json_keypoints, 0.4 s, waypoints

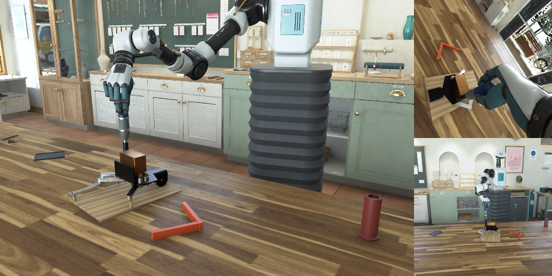R 582 -442 259, 2 -3 -100, 97 26 1, 22, tips 16 27 124, 25 63 125, 7 67 125, -10 43 55, -22 42 50. Base. Camera 1545 139 474, -92 -30 -27, -31 95 0
{"arm": {"points": [579.2, -438.8, 379.3, 561.4, -447.7, 259.1, 602.3, -436.8, 259.6], "thumb": [15.9, 27.3, 124.2], "index": [24.6, 62.5, 124.7], "middle": [7.4, 66.7, 124.7], "ring": [-9.9, 42.8, 55.5], "little": [-21.8, 42.1, 50.3]}, "base": [0.0, 0.0, 0.000]}

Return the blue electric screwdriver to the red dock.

{"arm": {"points": [578.9, -438.4, 378.4, 567.8, -445.3, 258.4, 594.2, -438.2, 258.6], "thumb": [18.8, 60.3, 111.2], "index": [21.8, 50.8, 120.8], "middle": [5.4, 47.7, 116.7], "ring": [-10.0, 42.3, 55.8], "little": [-21.4, 42.1, 50.4]}}
